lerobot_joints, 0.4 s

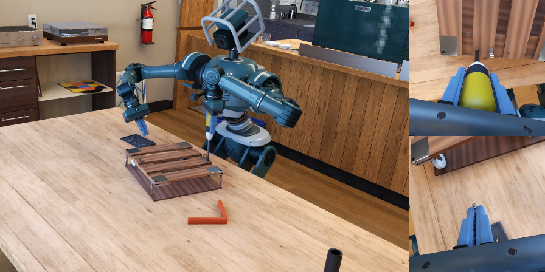R joints 71 57 -78 111 -71 67 -30, 398 -134 83, -12 58 -80, 95 -16 -26, 2. L joints 92 57 -70 122 -77 109 -136, 358 227 215, -1 1 -100, -41 -91 -1, 35. Torso joints 298. Base. Camera 1506 1363 803, -65 -66 -36, -73 68 8
{"right_j1.pos": 70.6, "right_j2.pos": 57.5, "right_j3.pos": -77.8, "right_j4.pos": 110.6, "right_j5.pos": -71.3, "right_j6.pos": 67.2, "right_j7.pos": -30.3, "right_grip.pos": 2, "left_j1.pos": 92.3, "left_j2.pos": 57.3, "left_j3.pos": -69.7, "left_j4.pos": 122.4, "left_j5.pos": -76.5, "left_j6.pos": 108.6, "left_j7.pos": -136.4, "left_grip.pos": 32, "t1.pos": 297.7, "forward.pos": 0.0, "left.pos": 0.0, "turn_left.pos": 0.0}

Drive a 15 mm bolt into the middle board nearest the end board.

{"right_j1.pos": 61.4, "right_j2.pos": 57.0, "right_j3.pos": -72.6, "right_j4.pos": 109.6, "right_j5.pos": -65.3, "right_j6.pos": 51.1, "right_j7.pos": -54.2, "right_grip.pos": 0, "left_j1.pos": 91.4, "left_j2.pos": 57.7, "left_j3.pos": -70.1, "left_j4.pos": 122.9, "left_j5.pos": -77.4, "left_j6.pos": 107.8, "left_j7.pos": -136.7, "left_grip.pos": 0, "t1.pos": 300.1, "forward.pos": 0.1, "left.pos": 0.0, "turn_left.pos": 0.0}
